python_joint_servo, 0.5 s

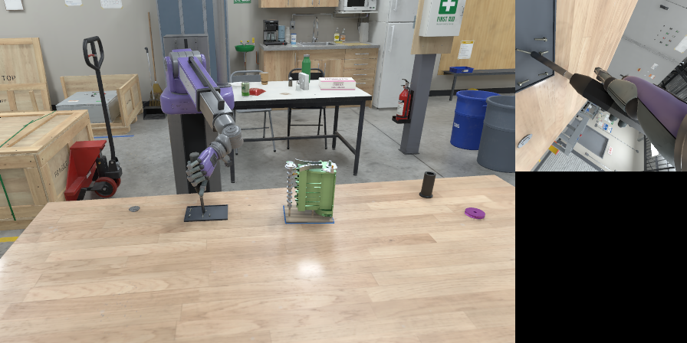R joints -18 74 151 -75 -62 15, 745 18 146, 5 -94 -34, 99 10 -12, 0, tips 65 96 79, 21 45 89, 5 36 83, -11 33 78, -28 41 74. Torso joints 679. Base. Camera 1833 150 659, -90 9 -42, 11 99 -1
arm.servo_j([-0.317, 1.289, 0.151, -1.314, -1.083, 0.254])
arm.gripper.move(0.000)
arm.move_thumb(0.065, 0.096, 0.079)
arm.move_index(0.021, 0.045, 0.089)
arm.move_middle(0.005, 0.036, 0.083)
arm.move_ring(-0.011, 0.033, 0.078)
arm.move_little(-0.028, 0.041, 0.074)
torso.move(0.679)
base.move(0.000, 0.000, 0.000)

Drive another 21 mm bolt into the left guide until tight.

arm.servo_j([-0.373, 1.306, 0.189, -1.249, -1.380, 0.327])
arm.move_thumb(0.064, 0.096, 0.080)
arm.move_index(0.021, 0.043, 0.085)
arm.move_middle(0.005, 0.036, 0.079)
arm.move_ring(-0.011, 0.032, 0.074)
arm.move_little(-0.028, 0.041, 0.072)
